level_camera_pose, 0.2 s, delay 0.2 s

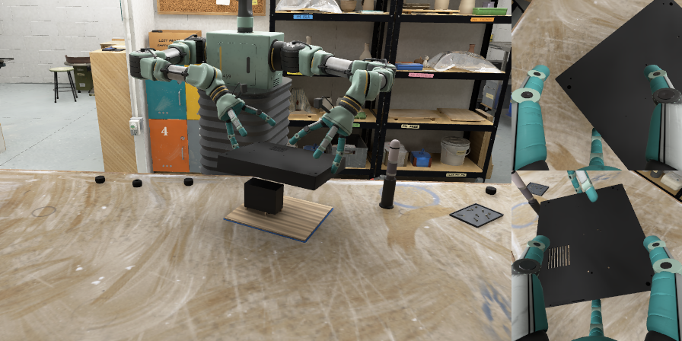R -10 393 1257, 60 65 -46, -79 38 -48, 142, tips 0 -82 147, 71 41 147, -71 40 146. L 171 403 1116, -57 78 -26, -68 -27 68, 142, tips 0 82 147, 71 -41 147, -70 -41 147. Base. Camera 641, 0 38 93, 100 -1 0
R497598564560565454421538452142t500500500i500500500m500500500 L543601529443578474432473568142t500500500i500500500m500500500 B500500500

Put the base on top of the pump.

R499598563563562452423540450132m533476506 L540601530441577475432469566133m517533505 B501499499
